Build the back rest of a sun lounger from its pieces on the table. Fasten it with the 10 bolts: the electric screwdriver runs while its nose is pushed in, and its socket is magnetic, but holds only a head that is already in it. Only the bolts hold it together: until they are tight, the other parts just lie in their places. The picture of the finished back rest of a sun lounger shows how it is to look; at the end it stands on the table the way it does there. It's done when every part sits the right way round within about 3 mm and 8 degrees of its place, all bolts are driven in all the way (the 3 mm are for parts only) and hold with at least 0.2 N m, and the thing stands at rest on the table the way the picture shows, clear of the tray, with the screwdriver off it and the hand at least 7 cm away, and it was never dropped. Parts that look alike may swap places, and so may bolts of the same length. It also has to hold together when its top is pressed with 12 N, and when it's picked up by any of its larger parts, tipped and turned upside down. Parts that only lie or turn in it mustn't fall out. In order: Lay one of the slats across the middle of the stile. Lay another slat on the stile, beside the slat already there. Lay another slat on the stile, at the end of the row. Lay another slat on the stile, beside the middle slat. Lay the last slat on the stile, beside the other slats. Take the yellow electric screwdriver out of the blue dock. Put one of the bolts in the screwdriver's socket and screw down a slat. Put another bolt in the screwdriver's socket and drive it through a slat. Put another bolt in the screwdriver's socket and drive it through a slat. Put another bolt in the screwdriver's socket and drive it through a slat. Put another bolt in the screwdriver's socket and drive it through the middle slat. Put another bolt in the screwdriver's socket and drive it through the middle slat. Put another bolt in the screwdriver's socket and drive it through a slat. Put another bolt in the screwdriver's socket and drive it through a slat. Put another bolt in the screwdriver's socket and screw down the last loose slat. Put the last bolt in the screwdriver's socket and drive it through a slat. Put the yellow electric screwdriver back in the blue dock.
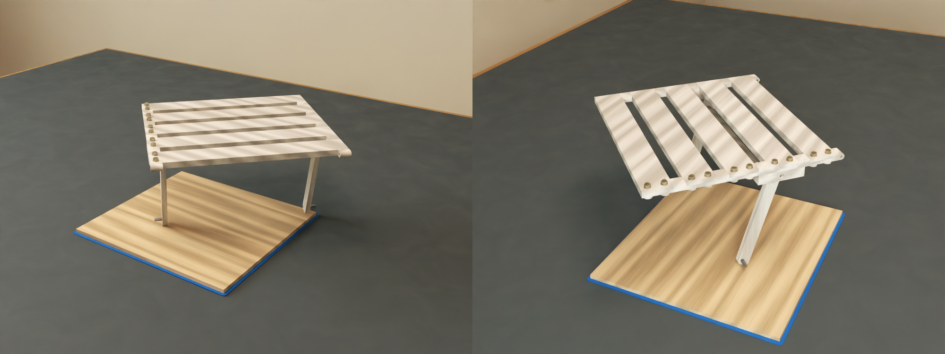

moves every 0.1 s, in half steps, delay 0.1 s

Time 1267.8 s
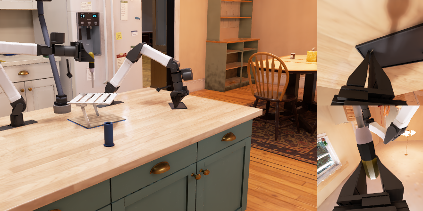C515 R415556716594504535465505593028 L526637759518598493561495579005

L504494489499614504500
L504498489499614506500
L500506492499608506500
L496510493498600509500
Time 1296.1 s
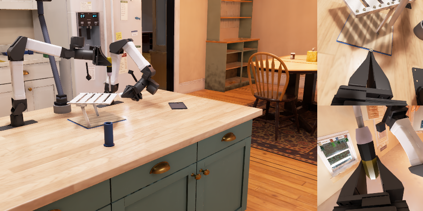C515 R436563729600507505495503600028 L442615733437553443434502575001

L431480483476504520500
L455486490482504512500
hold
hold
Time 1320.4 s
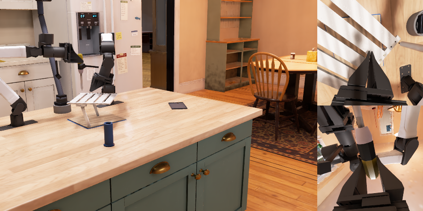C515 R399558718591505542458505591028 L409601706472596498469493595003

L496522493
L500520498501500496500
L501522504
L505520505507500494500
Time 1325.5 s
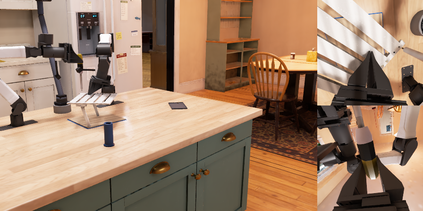C515 R399558718591505542458505591028 L407605705477597499470494595003

hold
hold
hold
hold
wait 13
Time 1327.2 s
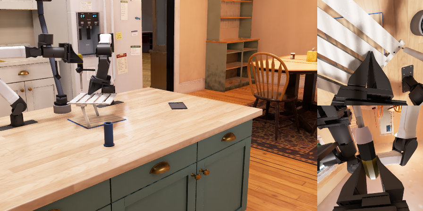C515 R399558718591505542458505591028 L407605705477597499470494595003

hold
hold
hold
hold
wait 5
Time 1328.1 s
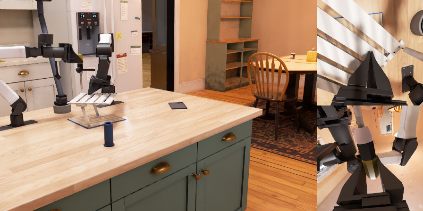C515 R399558718591505542458505591028 L407605705477597499470494595003

hold
hold
hold
hold
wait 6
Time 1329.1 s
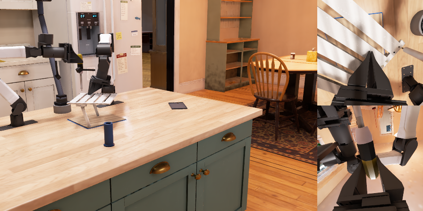C515 R399558718591505542458505591028 L407605705477597499470494595003

hold
hold
hold
hold
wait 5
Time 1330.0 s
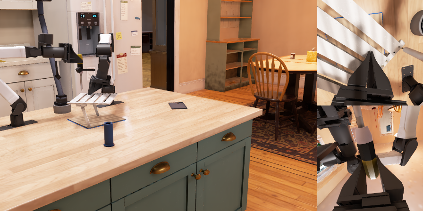C515 R399558718591505542458505591028 L407605705477597499470494595003

hold
hold
hold
hold
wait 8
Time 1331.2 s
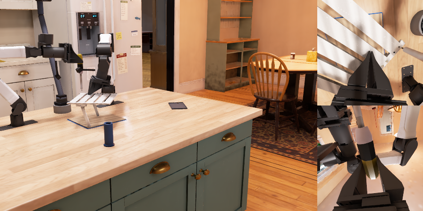C515 R399558718591505542458505591028 L407605705477597499470494595003

hold
hold
hold
hold
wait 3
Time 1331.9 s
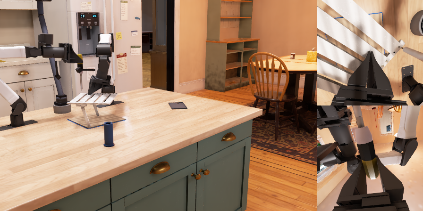C515 R399558718591505542458505591028 L407605705477597499470494595003

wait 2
R498464498
R502472502506500490500
R507480505506500492500
R512482506
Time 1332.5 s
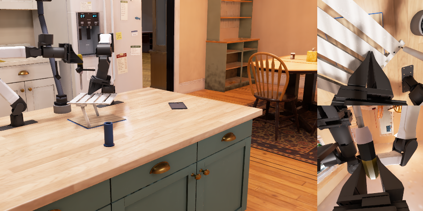C515 R399559718591506542458505591028 L407605705477597499470494595003

R513484505506500492500
R511480504
R507474503508500490500
R507472503508500490500
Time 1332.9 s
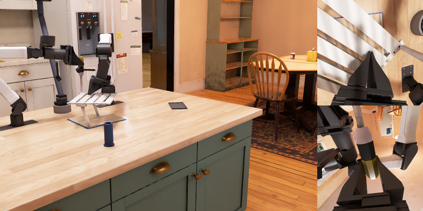C515 R400561719590508542458504591028 L407605705477597499470494595003

R507476503506500490500
R509478502
R509482502505500493500
R507484503
R506486501503500493500
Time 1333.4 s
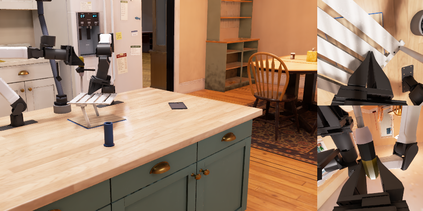C515 R401562719590509542458504590028 L407605705477597499470494595003

R506486501
R506484501505500493500
hold
hold
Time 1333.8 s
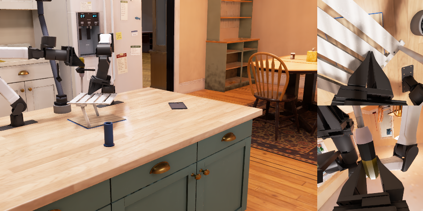C515 R401563719590509542458504590028 L407605705477597499470494595003

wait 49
R502492500502500498500
R500516500497500505500
R496546499491502516500
R491582496486502528500
R483620489478502540500
R476654483473502553500
R468676478468502560500
